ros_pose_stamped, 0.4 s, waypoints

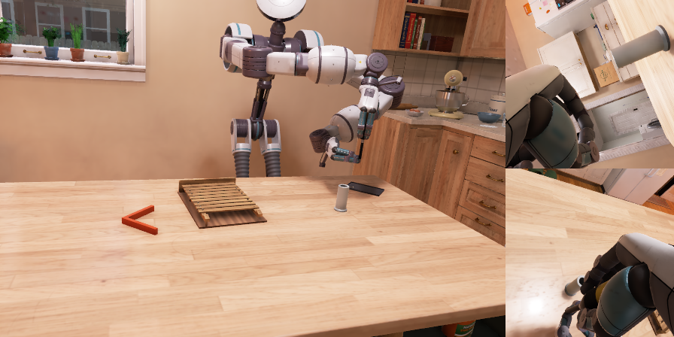R 778 136 274, -13 5 -99, 77 -62 -13, 21, tips 22 39 152, 33 79 154, 9 81 154. L 782 135 166, 77 64 -7, -64 75 -18, 0, tips 25 -50 133, 28 -65 135, 9 -54 82. Base. Camera 2050 -702 539, -91 30 -29, 29 96 8
right_pose: {position: {x: 0.7780, y: 0.1365, z: 0.2740}, orientation: {x: -0.899, y: -0.433, z: 0.049, w: 0.049}}
right_gripper: {position: 0.0208}
right_thumb: {thumb_x: 0.0218, thumb_y: 0.0390, thumb_z: 0.1523}
right_index: {index_x: 0.0330, index_y: 0.0792, index_z: 0.1539}
right_middle: {middle_x: 0.0092, middle_y: 0.0812, middle_z: 0.1537}
left_pose: {position: {x: 0.7819, y: 0.1347, z: 0.1661}, orientation: {x: -0.310, y: 0.664, z: 0.173, w: 0.658}}
left_gripper: {position: 0.0000}
left_thumb: {thumb_x: 0.0246, thumb_y: -0.0497, thumb_z: 0.1334}
left_index: {index_x: 0.0278, index_y: -0.0651, index_z: 0.1353}
left_middle: {middle_x: 0.0088, middle_y: -0.0545, middle_z: 0.0823}
base: {forward: 0.0000, left: 0.0000, turn_left: 0.000}

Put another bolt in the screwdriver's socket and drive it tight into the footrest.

right_pose: {position: {x: 0.7789, y: 0.1348, z: 0.2677}, orientation: {x: -0.899, y: -0.432, z: 0.048, w: 0.048}}
right_gripper: {position: 0.0059}
right_thumb: {thumb_x: 0.0220, thumb_y: 0.0620, thumb_z: 0.1443}
right_index: {index_x: 0.0318, index_y: 0.0728, index_z: 0.1527}
right_middle: {middle_x: 0.0087, middle_y: 0.0672, middle_z: 0.1478}
left_pose: {position: {x: 0.7817, y: 0.1344, z: 0.1676}, orientation: {x: -0.310, y: 0.663, z: 0.172, w: 0.659}}
left_thumb: {thumb_x: 0.0251, thumb_y: -0.0529, thumb_z: 0.1320}
left_index: {index_x: 0.0288, index_y: -0.0627, index_z: 0.1333}
left_middle: {middle_x: 0.0088, middle_y: -0.0545, middle_z: 0.0822}
